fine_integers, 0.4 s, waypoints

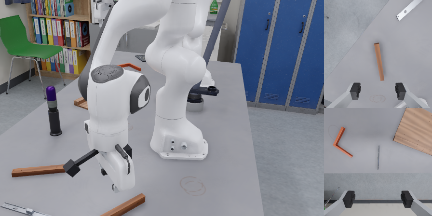R 542 -249 323, 0 0 -100, 0 100 0, 80. L 146 765 142, 1 -1 -100, 69 -72 1, 60. Camera -71 1325 632, 15 -89 -44, -98 -19 5
54217,-24941,32348,14,31403,29,8000,14596,76501,14239,29073,11655,48,6000

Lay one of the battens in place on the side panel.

54218,-24947,32353,18,31408,20,8000,7921,77245,11302,28393,13398,-22,6000
